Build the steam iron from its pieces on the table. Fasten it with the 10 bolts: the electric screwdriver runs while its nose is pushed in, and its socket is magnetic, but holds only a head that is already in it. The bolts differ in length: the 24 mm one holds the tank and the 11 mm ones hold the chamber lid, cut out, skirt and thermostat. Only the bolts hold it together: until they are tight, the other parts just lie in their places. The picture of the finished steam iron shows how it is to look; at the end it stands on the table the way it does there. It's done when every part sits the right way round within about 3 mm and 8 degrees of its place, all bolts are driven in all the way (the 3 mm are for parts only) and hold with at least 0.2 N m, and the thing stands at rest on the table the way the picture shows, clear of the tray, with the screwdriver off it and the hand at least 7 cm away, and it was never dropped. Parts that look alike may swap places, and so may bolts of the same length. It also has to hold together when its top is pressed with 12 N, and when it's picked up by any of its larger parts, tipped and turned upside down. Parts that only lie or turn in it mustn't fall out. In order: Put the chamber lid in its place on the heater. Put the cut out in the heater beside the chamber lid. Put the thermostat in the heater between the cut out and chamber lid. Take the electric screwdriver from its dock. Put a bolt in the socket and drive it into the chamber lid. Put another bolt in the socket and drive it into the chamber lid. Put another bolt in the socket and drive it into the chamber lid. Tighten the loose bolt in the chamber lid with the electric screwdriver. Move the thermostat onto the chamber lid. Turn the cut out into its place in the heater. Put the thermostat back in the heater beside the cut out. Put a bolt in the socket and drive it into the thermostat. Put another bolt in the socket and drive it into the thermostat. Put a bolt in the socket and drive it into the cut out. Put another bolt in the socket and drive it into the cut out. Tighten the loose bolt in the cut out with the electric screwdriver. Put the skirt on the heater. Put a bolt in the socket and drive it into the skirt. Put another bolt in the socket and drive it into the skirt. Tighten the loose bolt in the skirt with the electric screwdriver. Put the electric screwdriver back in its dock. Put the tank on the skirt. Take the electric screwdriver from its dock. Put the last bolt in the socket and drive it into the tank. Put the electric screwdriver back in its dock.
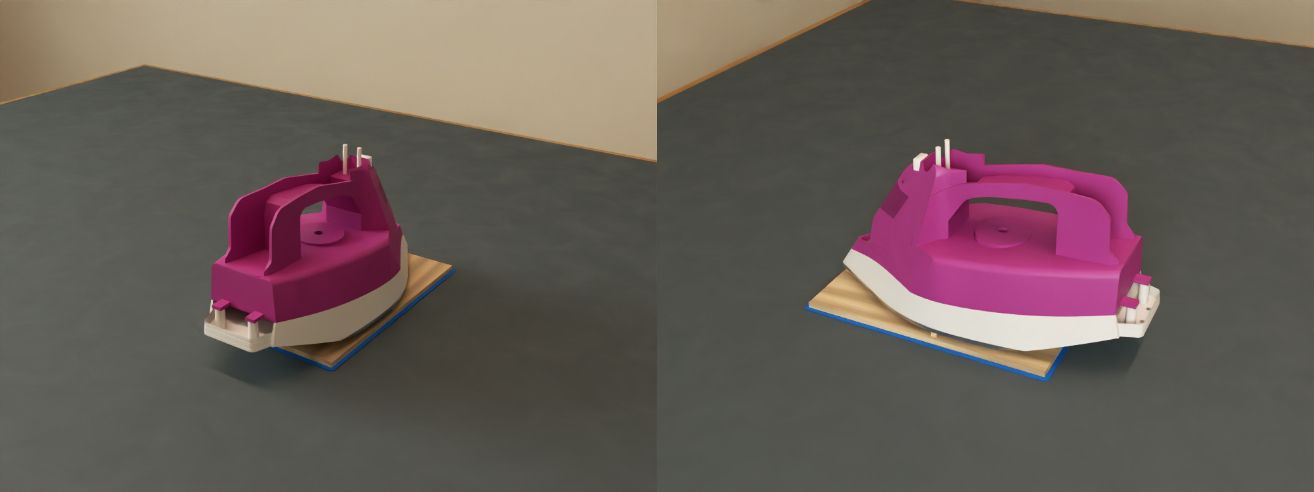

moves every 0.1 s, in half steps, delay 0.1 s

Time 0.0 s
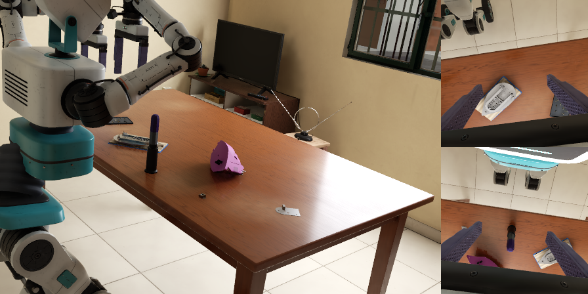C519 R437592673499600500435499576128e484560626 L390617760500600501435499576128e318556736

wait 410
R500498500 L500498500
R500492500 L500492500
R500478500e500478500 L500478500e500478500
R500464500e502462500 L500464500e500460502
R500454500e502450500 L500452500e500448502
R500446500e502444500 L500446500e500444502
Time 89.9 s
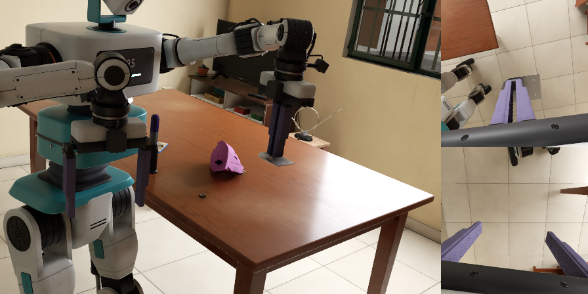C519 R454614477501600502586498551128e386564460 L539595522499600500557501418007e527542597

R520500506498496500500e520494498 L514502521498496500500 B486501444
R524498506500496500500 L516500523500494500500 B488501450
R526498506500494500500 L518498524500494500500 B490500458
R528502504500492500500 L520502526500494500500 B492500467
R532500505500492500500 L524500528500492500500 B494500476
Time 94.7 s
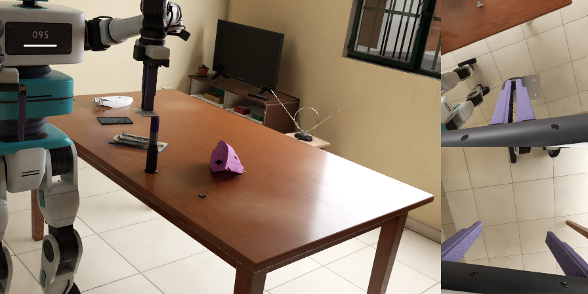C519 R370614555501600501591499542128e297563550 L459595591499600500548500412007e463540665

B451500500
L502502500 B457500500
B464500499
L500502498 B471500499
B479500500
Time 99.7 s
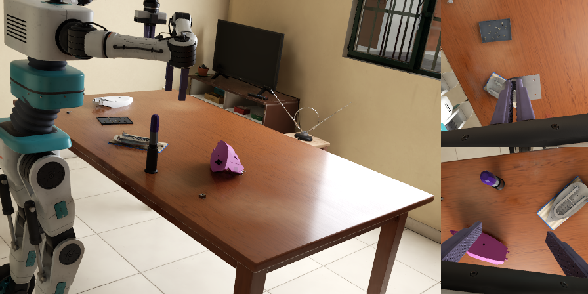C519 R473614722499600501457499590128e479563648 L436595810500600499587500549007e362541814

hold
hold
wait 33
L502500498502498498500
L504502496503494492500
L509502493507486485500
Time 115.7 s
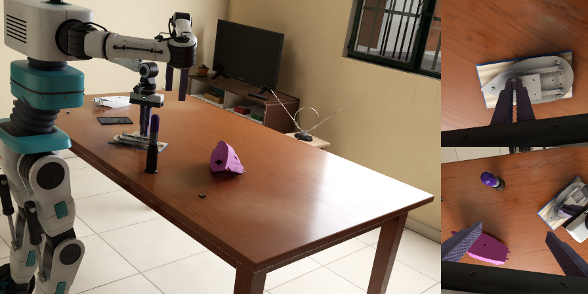C519 R473614721499600501458499591128e479564648 L444671762500600500402500521007e379591799

L502520502498500500500
L502520500
L502516500
L500510498e502498498
L500506500
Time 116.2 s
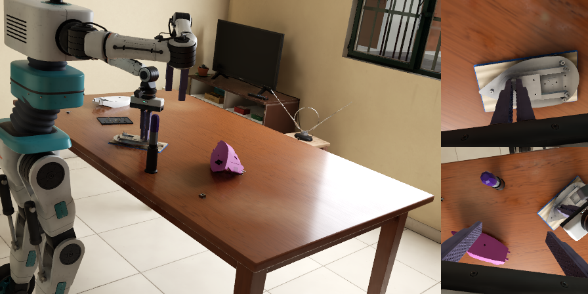C519 R473614721499600501458499591128e479564648 L444675762500600499402500521007e379593798

L500504500
hold
hold
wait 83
L500502500498500500505
hold
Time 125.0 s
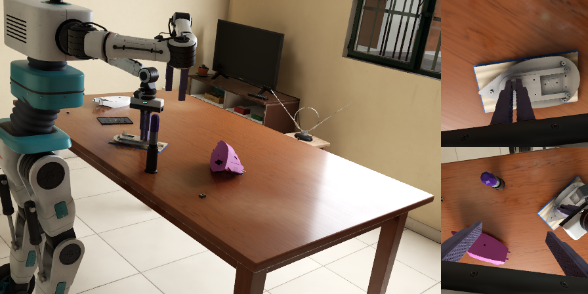C519 R473614721499600501458499591128e479564648 L444675762500600500402500521007e379593798

L500502500500500500509
hold
hold
L500484500
L500466500
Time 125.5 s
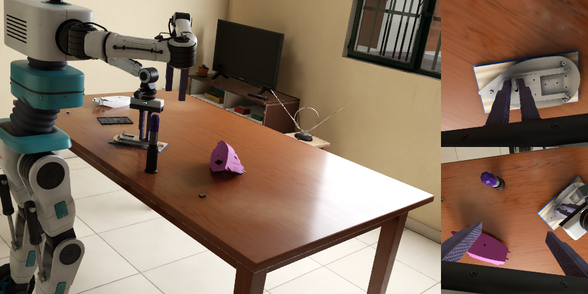C519 R473614721499600501458499591128e479564648 L444675762500600500402500521016e379593798

L500460500
L498466500
L500478500
hold
L500498500
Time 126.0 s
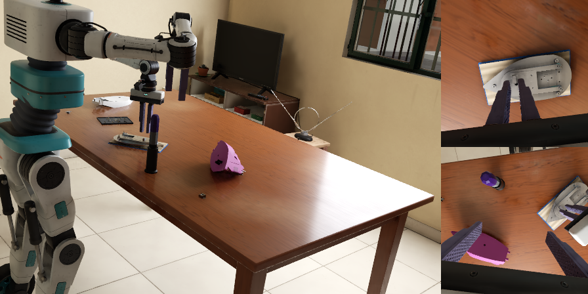C519 R473614721499600501458499591128e479564648 L444667762500600499402500521016e379589800

L500500500
hold
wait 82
L494498505500502500500
L483496513502504500505
L466496527508510499500
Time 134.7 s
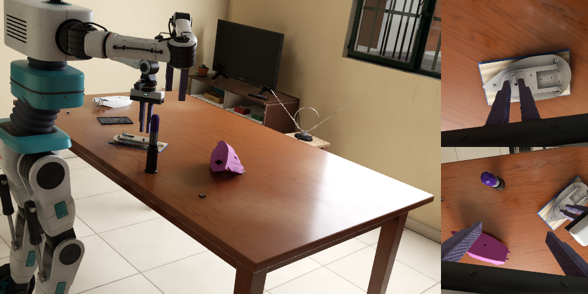C519 R473614721499600501458499591128e479564648 L444667762500600499402500522016e379589800

L448494542512516499500e464484541
L433494554514522499500
L425494560516524501500
L420496563516524503500
L422494566516526503505e438474547
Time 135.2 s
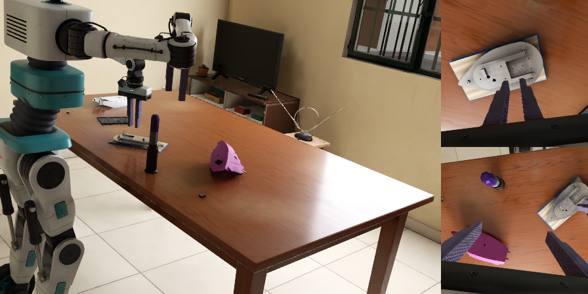C519 R473614721499600501458499591128e479563648 L429665774502599510407498537021e368586812

L418494567516528503500
L414492567516530505500
L414492567515530507500
L416494567513530507505e421472531
L420496567511532509500
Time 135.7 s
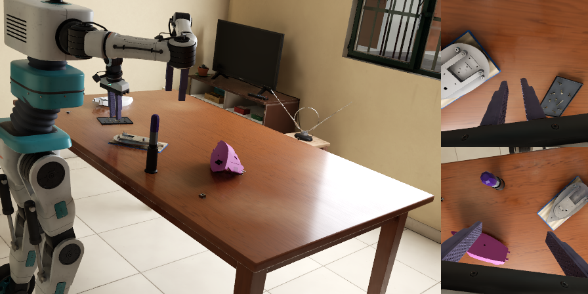C519 R473614721499600501458499591128e479563648 L407663792504597524421489560026e348580824

L422498566511532511500
L422500566509534511500
L424502564507536513506e405474506
L424502564505538512500
L426502562503540514500
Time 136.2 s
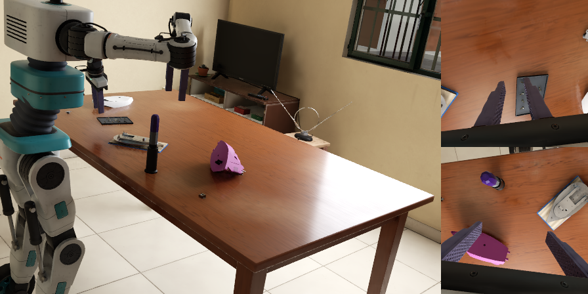C519 R473614721499600501458499591128e479563648 L386663810505595531445477580037e322573828

L428504562499542516500
L435502561497544516505
L439504557495546514500
L441508551493546513500
L446510548491546513500
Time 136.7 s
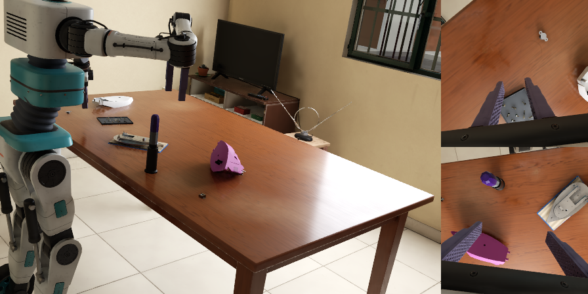C519 R473614721499600501458499591128e479562648 L367664826505596527485474595042e296568824

L448512548489546513500
L452512544489544513500
L458510541487544511505
L461510539485544509500
L463510537485544507500
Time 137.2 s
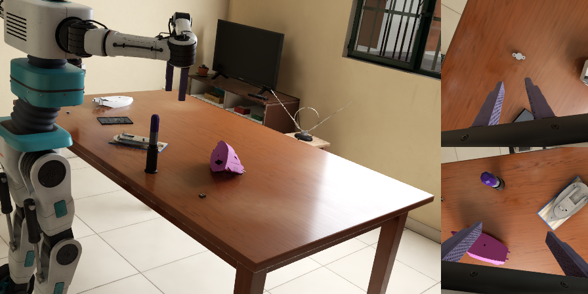C519 R473614721499600501458499591128e479562648 L354667838503599515528485595042e285567819

L467510533487542507500
L472510528488536505497
L478508520490528503500
L485506515494518501500
L491502507498510502507
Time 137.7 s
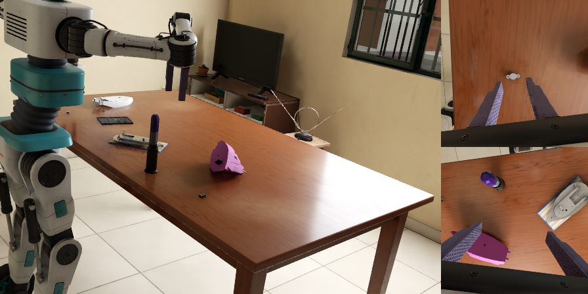C519 R473614721499600501458499591128e479562648 L345670846501600501559499580047e284567818

hold
hold
hold
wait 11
R500498500 L500498500
hold
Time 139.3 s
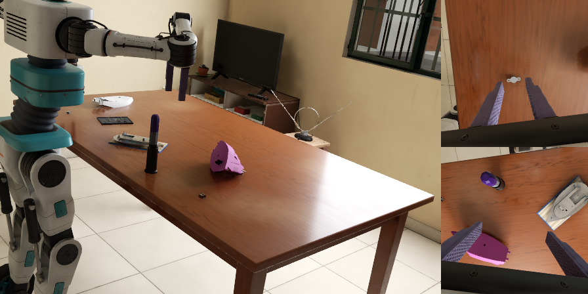C519 R473614721499600501458499591128e479562648 L344670847500600500563500578044e284567818

hold
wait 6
L500506500
L498518498
L498528496
L499534494500502498500
